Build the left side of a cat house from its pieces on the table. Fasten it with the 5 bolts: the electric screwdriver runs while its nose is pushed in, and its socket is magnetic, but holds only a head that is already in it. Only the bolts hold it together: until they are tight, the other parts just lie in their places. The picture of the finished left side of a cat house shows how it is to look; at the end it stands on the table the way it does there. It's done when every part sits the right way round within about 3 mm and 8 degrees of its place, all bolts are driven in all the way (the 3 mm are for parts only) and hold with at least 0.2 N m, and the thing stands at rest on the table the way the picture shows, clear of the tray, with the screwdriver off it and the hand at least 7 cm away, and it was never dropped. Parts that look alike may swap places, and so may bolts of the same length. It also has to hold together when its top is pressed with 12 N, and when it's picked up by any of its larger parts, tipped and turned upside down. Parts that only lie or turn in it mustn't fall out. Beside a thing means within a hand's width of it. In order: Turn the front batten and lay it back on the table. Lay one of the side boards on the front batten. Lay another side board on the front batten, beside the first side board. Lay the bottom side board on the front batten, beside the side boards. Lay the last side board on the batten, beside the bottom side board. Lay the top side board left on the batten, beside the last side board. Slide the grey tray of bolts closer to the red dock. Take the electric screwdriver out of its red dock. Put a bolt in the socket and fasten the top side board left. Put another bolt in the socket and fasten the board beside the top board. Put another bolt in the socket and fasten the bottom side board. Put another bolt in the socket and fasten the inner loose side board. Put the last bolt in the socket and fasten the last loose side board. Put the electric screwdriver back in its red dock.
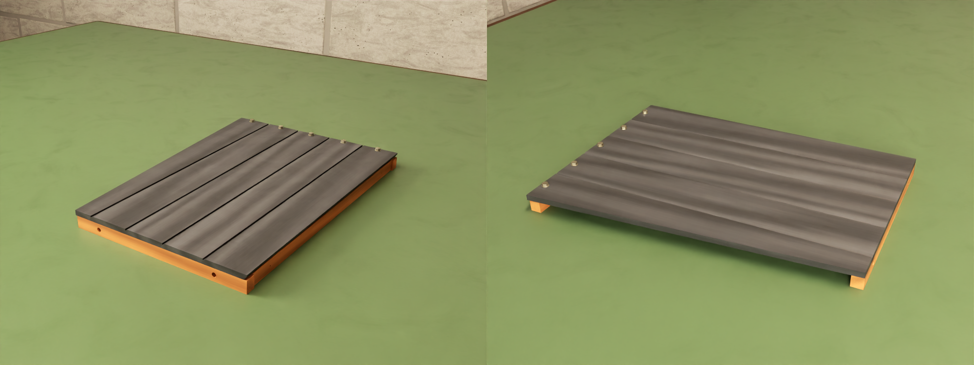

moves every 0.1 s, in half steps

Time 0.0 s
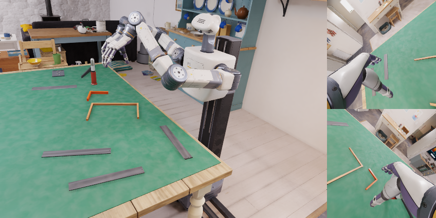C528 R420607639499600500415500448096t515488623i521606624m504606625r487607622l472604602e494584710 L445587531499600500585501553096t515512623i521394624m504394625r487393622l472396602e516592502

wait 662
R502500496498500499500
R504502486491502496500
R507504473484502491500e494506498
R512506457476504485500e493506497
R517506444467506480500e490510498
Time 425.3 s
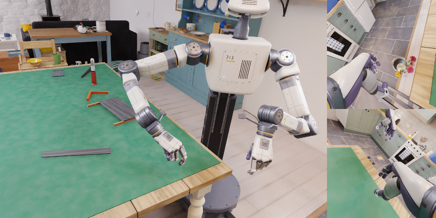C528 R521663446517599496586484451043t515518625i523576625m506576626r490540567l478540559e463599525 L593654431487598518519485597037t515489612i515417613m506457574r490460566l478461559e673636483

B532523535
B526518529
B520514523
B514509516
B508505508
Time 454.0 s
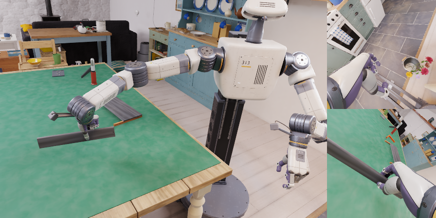C528 R427645454507600506475496597000t516541623i524556625m506556624r489543556l478542551e474589497 L619654415485598516507485599037t515489612i515417613m506457574r490460566l478461559e690636477

R539450434502488494500t500520491e516448448
R544456432500488496500e521454446
R548462429501488498500e526462444 Le501496503
R548474427501488498500
R547484425500486500500
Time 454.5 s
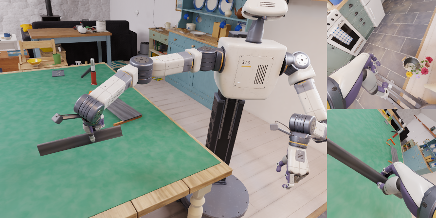C528 R439636436509599507464496593000t516541623i524556625m506556624r489543556l478542551e480579483 L619654416485598516507485599037t515489612i515417613m506457574r490460566l478461559e690636477

R550494419498484504500
R553506421498484506500
R553518422497486507500
R552526424494488508500
R545530430494488508500e553510447
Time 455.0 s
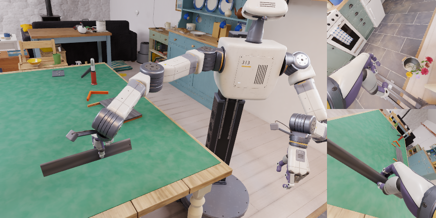C528 R452639416503600505453497588000t516541623i524556625m506556624r489543556l478542551e491581469 L619654415485598516507485599037t515489612i515417613m506457574r490460566l478461559e690636477

R538528442496490509500t501520491
R530522456497492507500
R521516470496494505500
R512508483
R503504493
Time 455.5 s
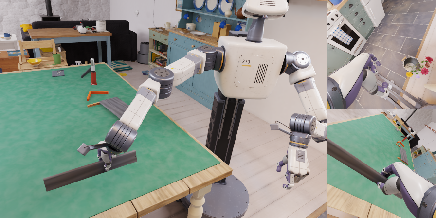C528 R457643408498600503449497586000t516542623i524556625m506556624r489543556l478542551e501583461 L619654415485598516507485599037t515489612i515417613m506457574r490460566l478461559e690635477

hold
hold
hold
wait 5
B496497496
B490494490
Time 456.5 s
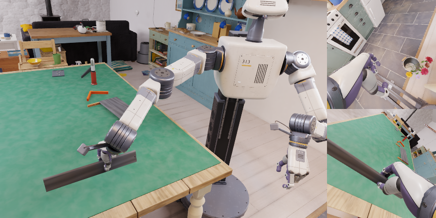C528 R457643408498600503449497586000t516542623i524556625m506556624r489543556l478542551e500583461 L618654415485598516507485599037t515489612i515417613m506457574r490460566l478461559e690635477

B483490482
B477486475
B471482469
B465477463
B460473457
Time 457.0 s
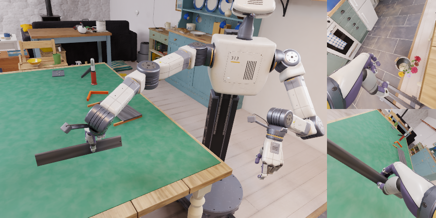C528 R435644437498600503458496591000t516542623i524556625m506556624r489543556l478542551e484583485 L597654428486597518517485597037t515489612i515417613m506457574r490460566l478461559e674635483

R498500504500500500500 B456469453
B453463448
B452458445
B450455442
B450452441
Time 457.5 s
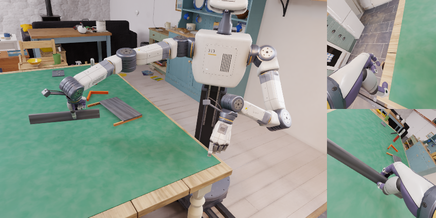C528 R401644491499600503474496596000t516542623i524556625m506556624r489543556l478542551e455583537 L559654455490598520533485593037t515489612i515417613m506457574r490460566l478461559e641635497

B451447439
B454444438
B457444439
B460443440
B464443442
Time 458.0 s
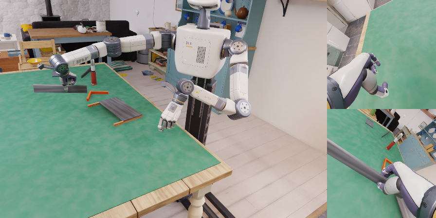C528 R362644575500600503498497600000t516542623i524556625m506556624r489543556l478542551e427583599 L506654501495598521555485582037t515489612i515417613m506457574r490460566l478461559e599635519

B469445445
B474449450
B478453454
B481457458
B485462464
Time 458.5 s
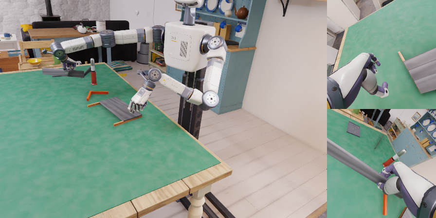C528 R343644633501600503515497599000t516542623i524556625m506556624r489543556l478542551e409583650 L472654536499598522568485572037t515489612i515417613m506457574r490460566l478461559e564635540

B489468470
B493475476
B495483483
B497491491
hold
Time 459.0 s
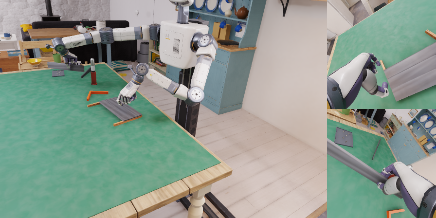C528 R335644665501600503524497597000t516542623i524556625m506556624r489543556l478542551e403583671 L454654556501598522575485565037t515489612i515417613m506457574r490460566l478461559e549635549

R502496496502500501500i497490496
hold
hold
hold
hold
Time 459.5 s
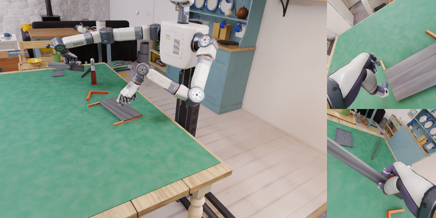C528 R335644664501600504524496597000t516542623i522557625m506556624r489543556l478542551e404583670 L455654556501598522575485565037t515489612i515417613m506457574r490460566l478461559e549635549

hold
hold
hold
hold
hold
